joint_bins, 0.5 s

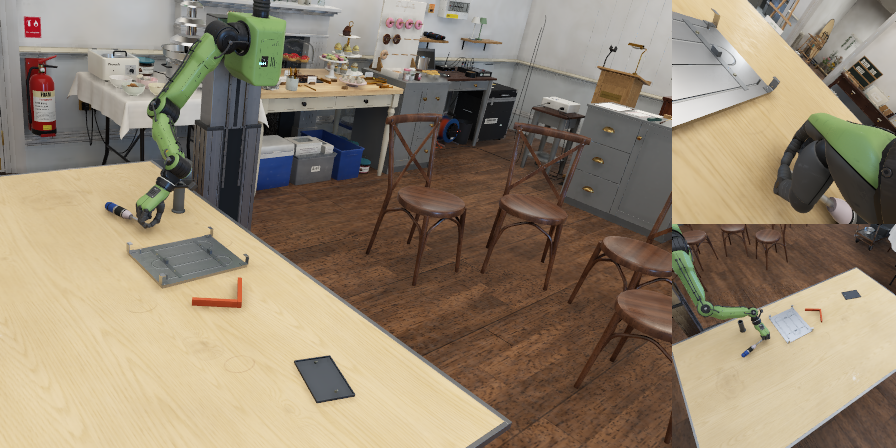R joints -6 39 75 -64 77, 354 -552 772, -9 -5 -99, 28 -96 2, 0, tips 18 38 106, 19 51 107, 7 45 64, -11 42 57. Torso joints 796. Base. Camera 2031 -1304 1657, -67 63 -40, 63 76 15

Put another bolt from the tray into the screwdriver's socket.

128 128 126 130 128 0 128 128 128 128 128 128 128 128 128 128 128 128 128 128 128 128
